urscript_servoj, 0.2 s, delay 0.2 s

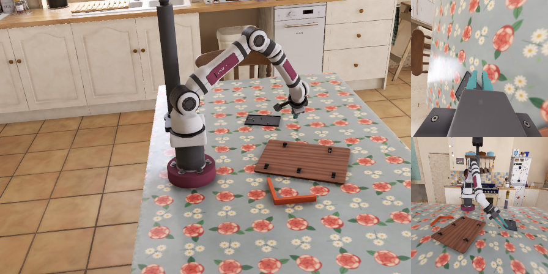R joints -20 52 94 67 46 -67, 436 315 60, 11 69 -72, 18 -72 -67, 11. Camera 45 -1306 819, 1 89 -46, 100 -4 -7
servoj([-0.3470, 0.9153, 1.6353, 1.1685, 0.7952, -1.1742])
rq_move(220)

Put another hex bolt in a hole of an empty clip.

servoj([-0.4478, 0.9316, 1.6734, 1.3968, 0.7977, -1.8487])
